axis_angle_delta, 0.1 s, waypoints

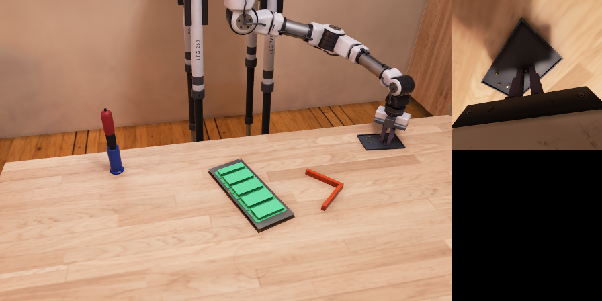R 630 461 17, 1 -1 -100, 69 72 0, 13. Base. Camera 1745 -377 894, -79 17 -59, 20 98 0

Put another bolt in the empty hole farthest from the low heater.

position: -0.1 0.2 1.0; rotation: -0.69 -0.72 0.00 12.6; gripper: 1.7
base: 0.0 0.0 0.0
